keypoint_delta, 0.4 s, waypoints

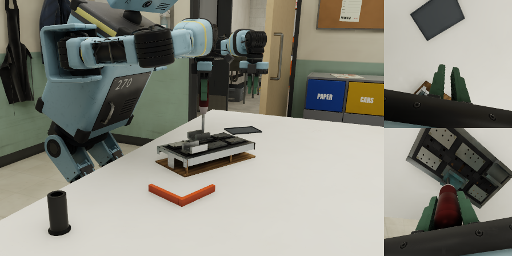R 46 204 1224, 0 100 1, -6 1 -100, 33. L 258 220 1474, 0 100 0, 92 0 -39, 12. Base. Camera 422, 0 25 97, 100 -2 0

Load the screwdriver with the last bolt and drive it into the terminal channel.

R499502500498501468502500533 L500500500 B500500500
